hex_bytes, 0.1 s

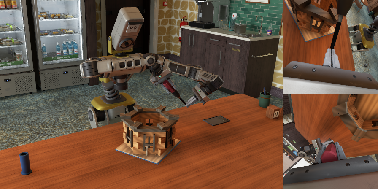R 164 527 1541, 60 79 13, -80 59 9, 30. L 271 650 1622, -73 68 2, -28 -32 91, 2. Base. Camera 827, 0 34 94, 100 -1 0

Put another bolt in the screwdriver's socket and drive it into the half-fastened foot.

7FD8027FC7E2801860FFF7FD7F87FB80F80C809FFF800800800
